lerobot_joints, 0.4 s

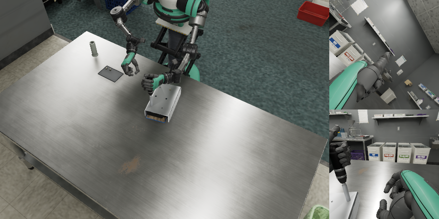R joints 89 8 -75 71 30 -46 92, 701 152 180, 28 62 -74, 96 -13 25, 6, tips 17 32 106, 18 62 107, 6 43 74, -10 40 66, -22 39 59. L joints 59 12 11 60 89 -44 9, 775 247 279, 40 -91 12, -89 -42 -19, 0, tips 67 -94 80, 22 -41 75, 5 -40 74, -11 -37 71, -27 -39 71. Torso joints 170. Base. Camera 1613 971 1349, -53 -35 -77, -55 83 -1
{"right_j1.pos": 88.5, "right_j2.pos": 8.1, "right_j3.pos": -75.1, "right_j4.pos": 70.6, "right_j5.pos": 30.2, "right_j6.pos": -45.6, "right_j7.pos": 92.5, "right_grip.pos": 6, "right_thumb_x.pos": 16.9, "right_thumb_y.pos": 31.8, "right_thumb_z.pos": 106.2, "right_index_x.pos": 17.9, "right_index_y.pos": 62.3, "right_index_z.pos": 107.3, "right_middle_x.pos": 6.2, "right_middle_y.pos": 43.0, "right_middle_z.pos": 74.1, "right_ring_x.pos": -10.0, "right_ring_y.pos": 40.3, "right_ring_z.pos": 66.2, "right_little_x.pos": -21.5, "right_little_y.pos": 39.5, "right_little_z.pos": 59.4, "left_j1.pos": 59.5, "left_j2.pos": 12.2, "left_j3.pos": 11.0, "left_j4.pos": 60.1, "left_j5.pos": 89.2, "left_j6.pos": -43.9, "left_j7.pos": 8.8, "left_grip.pos": 0, "left_thumb_x.pos": 67.2, "left_thumb_y.pos": -94.4, "left_thumb_z.pos": 79.8, "left_index_x.pos": 21.9, "left_index_y.pos": -41.4, "left_index_z.pos": 74.8, "left_middle_x.pos": 4.9, "left_middle_y.pos": -39.8, "left_middle_z.pos": 73.9, "left_ring_x.pos": -11.4, "left_ring_y.pos": -37.1, "left_ring_z.pos": 71.4, "left_little_x.pos": -27.3, "left_little_y.pos": -39.0, "left_little_z.pos": 71.4, "t1.pos": 170.5, "forward.pos": 0.0, "left.pos": 0.0, "turn_left.pos": 0.0}

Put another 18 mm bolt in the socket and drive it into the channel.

{"right_j1.pos": 88.6, "right_j2.pos": 8.2, "right_j3.pos": -75.1, "right_j4.pos": 70.9, "right_j5.pos": 30.1, "right_j6.pos": -45.7, "right_j7.pos": 92.5, "right_grip.pos": 6, "right_thumb_x.pos": 17.0, "right_thumb_y.pos": 32.5, "right_thumb_z.pos": 105.6, "right_index_x.pos": 18.6, "right_index_y.pos": 62.4, "right_index_z.pos": 107.3, "right_middle_x.pos": 6.1, "right_middle_y.pos": 43.2, "right_middle_z.pos": 74.4, "right_ring_x.pos": -10.0, "right_ring_y.pos": 39.5, "right_ring_z.pos": 65.6, "right_little_x.pos": -21.4, "right_little_y.pos": 39.4, "right_little_z.pos": 59.4, "left_j1.pos": 59.8, "left_j2.pos": 12.8, "left_j3.pos": 10.2, "left_j4.pos": 62.3, "left_j5.pos": 87.6, "left_j6.pos": -43.4, "left_j7.pos": 12.9, "left_grip.pos": 0, "left_thumb_x.pos": 63.5, "left_thumb_y.pos": -95.9, "left_thumb_z.pos": 79.7, "left_index_x.pos": 22.2, "left_index_y.pos": -41.9, "left_index_z.pos": 71.4, "left_middle_x.pos": 4.9, "left_middle_y.pos": -40.7, "left_middle_z.pos": 69.5, "left_ring_x.pos": -11.5, "left_ring_y.pos": -38.3, "left_ring_z.pos": 66.6, "left_little_x.pos": -27.4, "left_little_y.pos": -39.3, "left_little_z.pos": 68.8, "t1.pos": 170.6, "forward.pos": 0.0, "left.pos": 0.0, "turn_left.pos": 0.0}
